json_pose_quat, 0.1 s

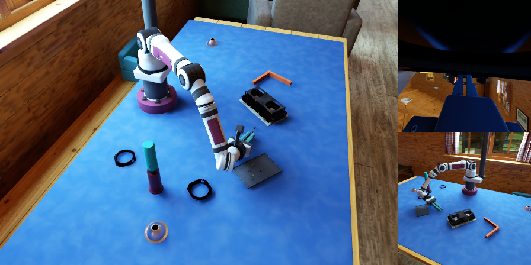R 430 -96 18, 19 92 -35, -98 20 1, 6. Camera 486 -901 814, -22 67 -71, 95 31 0
{"arm": {"position": [0.430, -0.096, 0.018], "rotation": [0.440, -0.518, 0.639, 0.361], "gripper": 0.006}}

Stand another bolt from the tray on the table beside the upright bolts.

{"arm": {"position": [0.430, -0.096, 0.016], "gripper": 0.000}}
